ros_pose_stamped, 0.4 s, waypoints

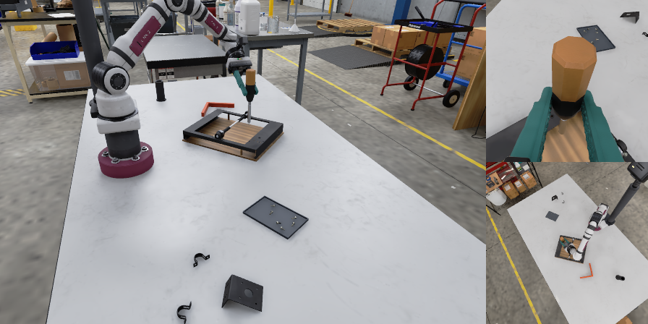R 434 12 205, 6 -83 -55, -100 -9 2, 30. Camera 53 -998 575, 29 81 -52, 94 -33 1
pose: {position: {x: 0.4343, y: 0.0124, z: 0.2053}, orientation: {x: 0.653, y: -0.590, z: 0.345, w: 0.327}}
gripper: {position: 0.0303}

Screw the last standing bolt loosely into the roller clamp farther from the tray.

pose: {position: {x: 0.4611, y: 0.1318, z: 0.1999}, orientation: {x: 0.696, y: -0.538, z: 0.369, w: 0.301}}
gripper: {position: 0.0004}
